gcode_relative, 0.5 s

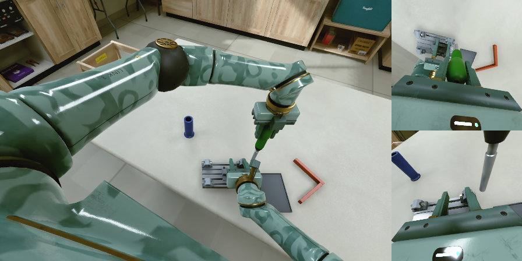R 488 78 61, 77 44 -46, 50 -86 1, 39. L 523 32 230, 0 0 -100, 50 -86 0, 36. Base. Camera 98 38 718, 53 31 -79, 50 -87 0

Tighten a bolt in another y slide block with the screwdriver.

T2 G91 G1 X0.0 Y0.0 Z0.0 A0.0 B0.0 C0.0 S26.0
